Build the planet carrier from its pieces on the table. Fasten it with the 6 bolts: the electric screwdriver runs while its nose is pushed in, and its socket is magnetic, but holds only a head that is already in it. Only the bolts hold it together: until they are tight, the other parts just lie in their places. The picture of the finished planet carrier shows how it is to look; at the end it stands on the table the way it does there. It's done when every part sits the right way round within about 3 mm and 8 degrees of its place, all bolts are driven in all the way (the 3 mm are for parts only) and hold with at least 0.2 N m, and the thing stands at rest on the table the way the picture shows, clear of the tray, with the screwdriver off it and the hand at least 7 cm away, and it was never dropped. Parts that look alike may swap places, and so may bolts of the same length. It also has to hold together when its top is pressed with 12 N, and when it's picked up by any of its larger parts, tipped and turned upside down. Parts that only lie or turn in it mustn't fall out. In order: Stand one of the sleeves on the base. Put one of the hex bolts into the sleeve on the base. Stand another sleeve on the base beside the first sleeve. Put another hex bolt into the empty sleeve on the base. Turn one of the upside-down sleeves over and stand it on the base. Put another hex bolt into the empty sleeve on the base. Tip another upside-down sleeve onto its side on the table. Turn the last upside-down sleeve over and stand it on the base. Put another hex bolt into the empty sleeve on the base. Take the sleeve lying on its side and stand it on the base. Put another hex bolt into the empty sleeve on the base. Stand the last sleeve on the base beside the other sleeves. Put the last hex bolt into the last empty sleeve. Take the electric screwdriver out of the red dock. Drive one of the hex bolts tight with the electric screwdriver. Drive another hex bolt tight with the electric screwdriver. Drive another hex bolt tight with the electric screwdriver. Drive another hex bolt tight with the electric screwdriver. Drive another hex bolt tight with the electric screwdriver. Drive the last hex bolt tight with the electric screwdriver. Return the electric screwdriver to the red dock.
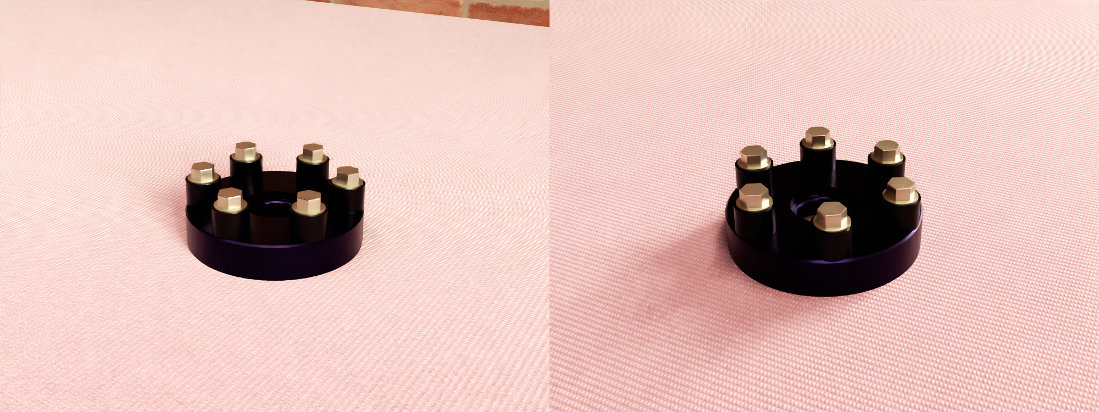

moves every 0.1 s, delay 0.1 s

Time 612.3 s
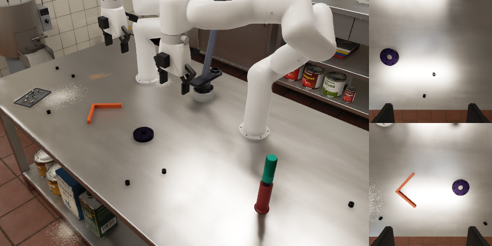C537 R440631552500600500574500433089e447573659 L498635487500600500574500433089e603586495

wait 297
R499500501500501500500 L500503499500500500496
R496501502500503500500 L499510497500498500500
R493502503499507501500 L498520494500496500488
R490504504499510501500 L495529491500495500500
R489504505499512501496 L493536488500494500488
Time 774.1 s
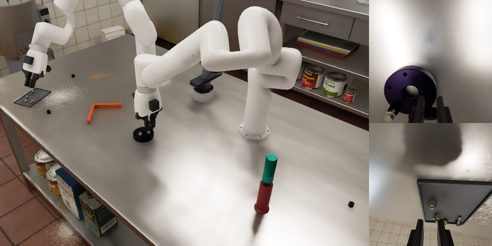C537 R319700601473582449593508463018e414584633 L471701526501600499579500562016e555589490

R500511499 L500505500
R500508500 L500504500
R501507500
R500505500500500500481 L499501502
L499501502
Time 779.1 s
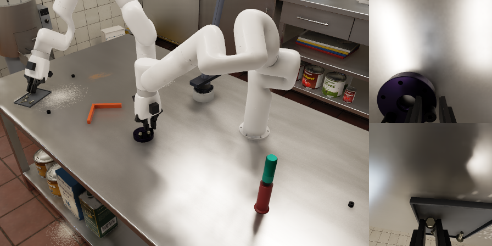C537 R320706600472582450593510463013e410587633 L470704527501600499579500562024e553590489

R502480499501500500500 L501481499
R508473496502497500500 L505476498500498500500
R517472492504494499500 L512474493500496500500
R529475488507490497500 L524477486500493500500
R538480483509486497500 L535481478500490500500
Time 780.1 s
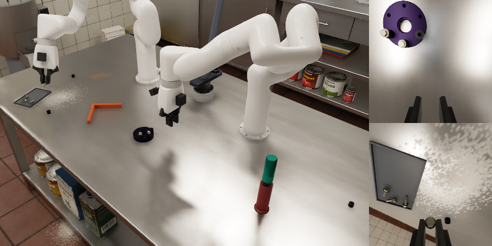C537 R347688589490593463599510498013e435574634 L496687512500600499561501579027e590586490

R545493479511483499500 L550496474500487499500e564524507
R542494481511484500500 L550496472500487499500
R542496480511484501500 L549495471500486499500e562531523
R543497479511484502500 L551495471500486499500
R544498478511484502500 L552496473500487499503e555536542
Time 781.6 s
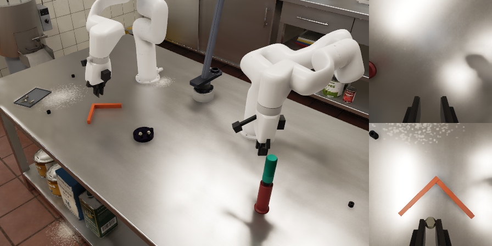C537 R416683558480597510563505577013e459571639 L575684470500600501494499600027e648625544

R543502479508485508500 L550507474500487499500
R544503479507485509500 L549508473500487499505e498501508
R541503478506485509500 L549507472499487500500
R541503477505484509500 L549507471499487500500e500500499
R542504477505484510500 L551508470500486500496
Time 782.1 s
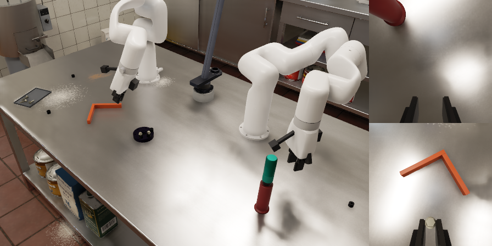C537 R438684547461591513538503592013e456572631 L601688456500600500470500596032e647627552

R542505478504485510500 L549509472500487500497e502501491
R544506478504485510500 L551511473499487499500
R545507478503485511500 L548512475499488499500
R545509479502484511500 L545511477499488500500e503504488
R543510479501485511500 L540509480499489500500
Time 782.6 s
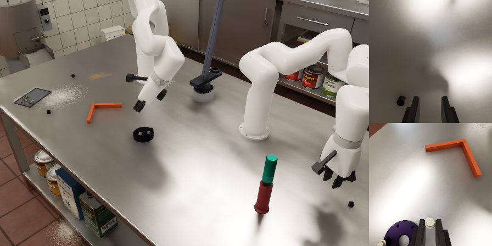C537 R461687536443582506511501599013e452577613 L627693443500600500449500586029e648626548

R541512480501486511500 L533509483500491500500
R538513482501487510500 L524507485500494499500
R527515485500490508500 L515507490500496500500e502506493
R518515489500492505500 L509507495499498500500
R509514493500495503500 L503505498
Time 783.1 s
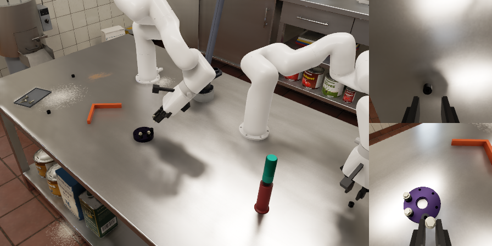C537 R479694527430571493490500599013e459589595 L641698436499600500438499579029e650628542

R504509496e501507492
hold
R500501500499500500500
hold
L500500500
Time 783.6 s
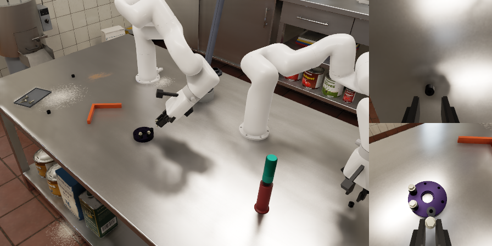C537 R481697526429570490486500599013e461592591 L641698436500600500439500579029e650629542

hold
hold
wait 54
Le495479498
Le486452495
Le476436490
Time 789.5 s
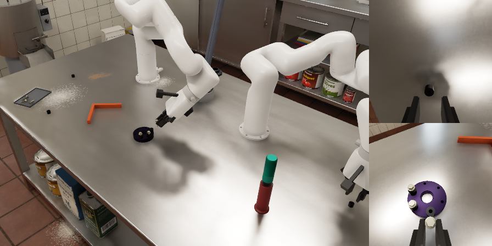C537 R481697526429570490486500599013e461592591 L641698436500600500439500579029e649627542

Le470437486
Le465442483
L500500500e461448480
Le459455477
Le457461476
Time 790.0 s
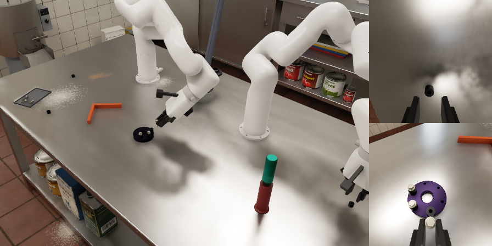C537 R481697526429570490486500599013e461592591 L641699435500600500439500579029e634596533

Le458469476
L501499501e460475477
L501499500e462480478
Le466486480
Le474491485
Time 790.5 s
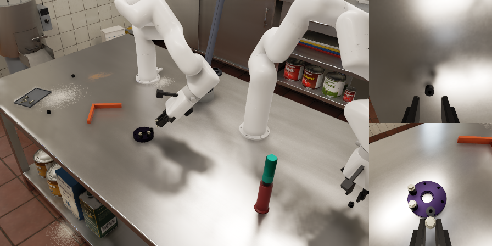C537 R481697526429570490486500599013e461592591 L641699435499600500439500579029e613581520

L500499500
hold
L500500500
hold
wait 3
R497501500
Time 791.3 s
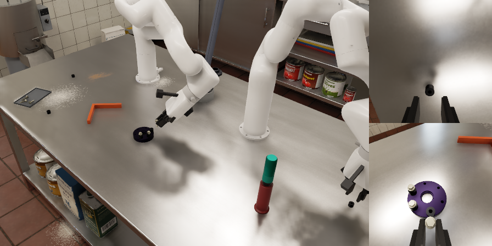C537 R481697526429570490486500599013e461592591 L641698436500600500439500579029e607579516

R495501499
R494501499
R495501500
R494502500
R494502499
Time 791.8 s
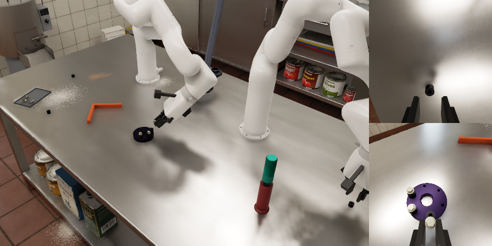C537 R479698526429570490486500599013e460592591 L641698436500600500439500579029e607579516

R494501498
R495501499
R495501499
R496502500
R498502501
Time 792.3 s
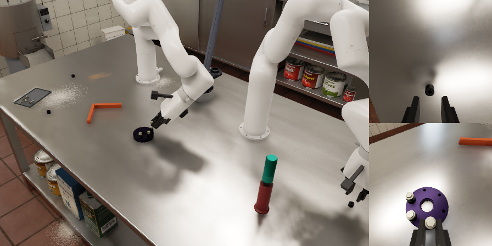C537 R476699525429570490486500599013e459592592 L641698436500600500439500579029e607579516

R498502501
R500502500
hold
hold
R501501499
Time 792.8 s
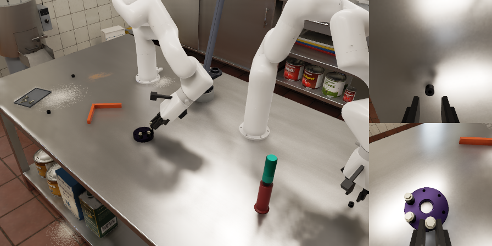C537 R476699525429570490486500599013e459592591 L641698436500600500439500579029e607579516

hold
hold
R500501500
R500503500
R499505500
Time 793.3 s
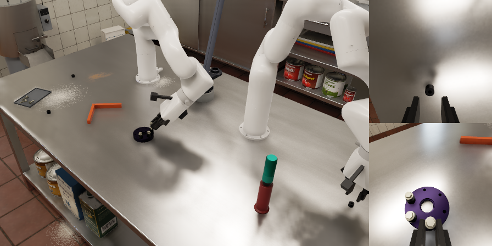C537 R476700525429570490486500599013e459592591 L641698436500600500439500579029e607579516

R500505499
R500505499
R500505499
hold
hold
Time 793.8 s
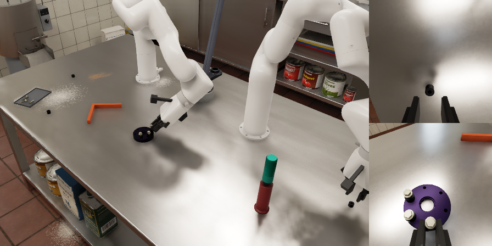C537 R476703525429570490486500599013e459593590 L641698436500600500439500579029e607579516

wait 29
R500500500500500500514
R500500500500500500505
hold
hold
R500498500
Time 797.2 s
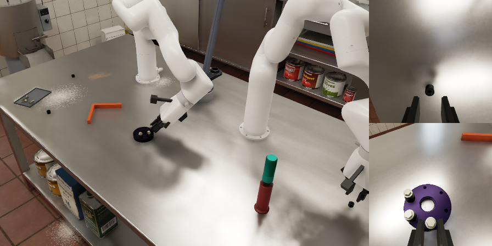C537 R476703525429570490486500599019e459594590 L641698436500600500439500579029e607579516

R499491500
R498483500
R496476503500501500500
R492473510501502501504
R483475519500505501500
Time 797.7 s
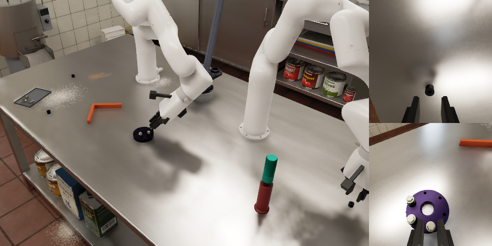C537 R475697525429570490487500599018e459590593 L641698436500600500439500579029e607579516

R472480529500508502500
R464485536500510503500
R462489540501510503500
R460490541501511502500
R460492542501512502500
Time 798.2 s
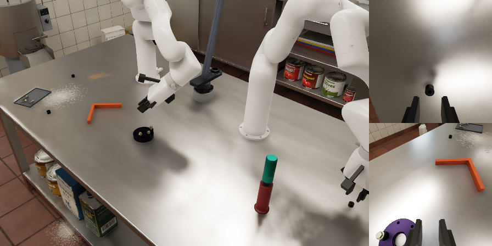C537 R460686540426567499499500600022e456580608 L641698436500600500439500579029e607579516

R460492541500512503500
R459492541501512503500
R461493539501511502500
R463493540501511502504
R464496541501511503500
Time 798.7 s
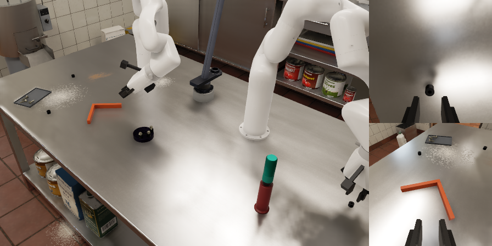C537 R439682560425564515519500598022e458573627 L641698436500600500439500579029e607579516

R463498542501512503500
R460501543501511502500
R460502541501511502500
R460503543501511503500
R461503543501511503500
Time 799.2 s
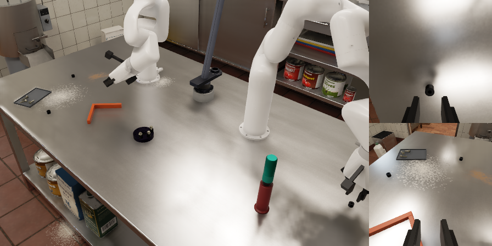C537 R419682581427561531538500592026e461571640 L641698436500600500439500579029e607579516

R463503540501510502500
R462505539502511502500
R462508538502510502500
R461511538502510502505
R462512538501510503500
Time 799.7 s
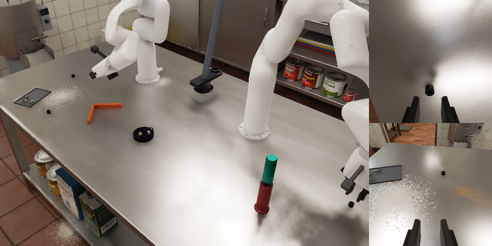C537 R398684602432557547556499583026e461571643 L641698436500600500439500579029e607579516

R462514539501511503500
R461514539502510502500
R461513537502510502500
R464512535501509502500
R468512531501508502500
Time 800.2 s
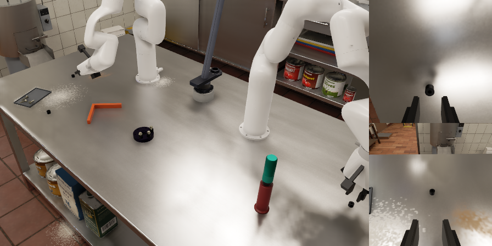C537 R378691622441553561571499570031e449572635 L641698436500600500439500579029e607579516

R473514527501507502500
R480515519501505502503
R487514511501503501503
R493511505500501500503
R498506501500500500496
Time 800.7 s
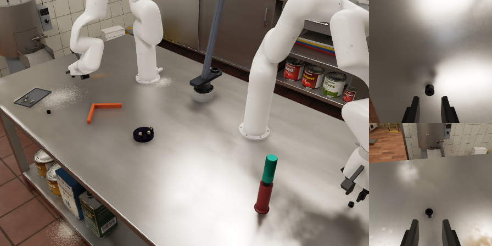C537 R365698634447550569579500561033e435575629 L641698436500600500439500579029e607579516

hold
hold
hold
hold
hold
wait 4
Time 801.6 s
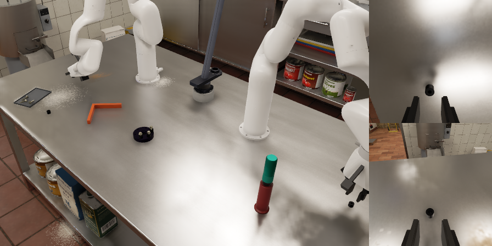C537 R365700635447550569579500561029e434576628 L641698436500600500439500579029e607579516

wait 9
R498502503
R495505507
R491507512
R489508513
R489509514e486505502
R491509511
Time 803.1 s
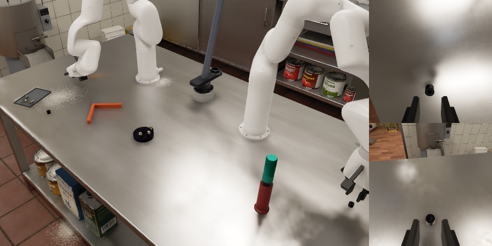C537 R361702639447550569579500561029e430577627 L641698436500600500439500579029e607579516

R493508509
R494507507
R495506507
R495504505
R498503504
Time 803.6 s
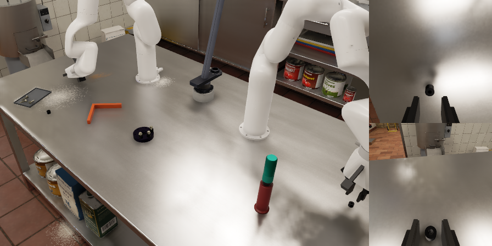C537 R357706643447550569579500561029e424579627 L641698436500600500439500579029e607579516

hold
hold
R500500500500500500478
hold
hold
hold
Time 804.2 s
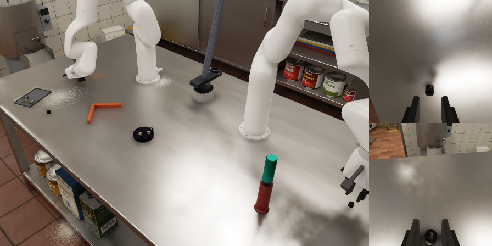C537 R357707644447550569579500561028e424580627 L641698436500600500439500579029e607579516

hold
hold
hold
hold
hold
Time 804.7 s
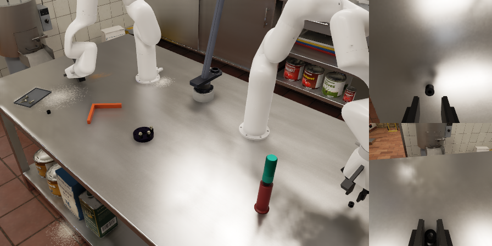C537 R357707644447550569579500561015e424580627 L641698436500600500439500579029e607579516

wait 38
R500500500499500499500
R500499501496500497500
R500498502492500494500
R499497502489500492500
R498497502487500490500
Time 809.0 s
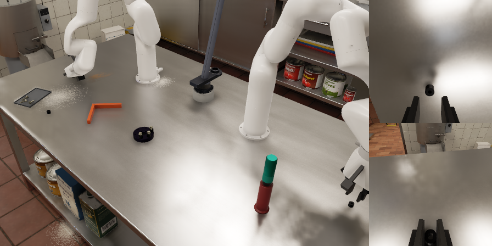C537 R357707644449556566579499561015e426578630 L641698436500600500439500579029e607579516

R499498503485500489500
R499498504484500489500
R499499503484500489500
R499499502484500489500
R498500502484500489500
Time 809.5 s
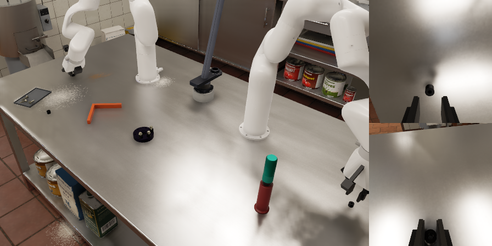C537 R356706645464580547579499561015e434574639 L641698436500600500439500579029e607579516

R498499502484499489500
R499500503485499489500
R498500504484500489500
R498502502485500489500
R498502503485500489500
